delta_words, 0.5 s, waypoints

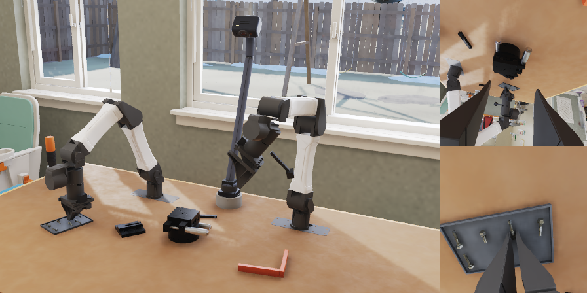R -511 712 1518, -1 100 1, 66 0 75, 8. L 82 503 1343, -58 80 18, -30 -1 -95, 64. Camera 728, 1 28 96, 100 -2 0

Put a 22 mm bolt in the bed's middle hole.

R left 2 up 26 near 2 tipaway 0 close 4 L right 0 tipaway 0
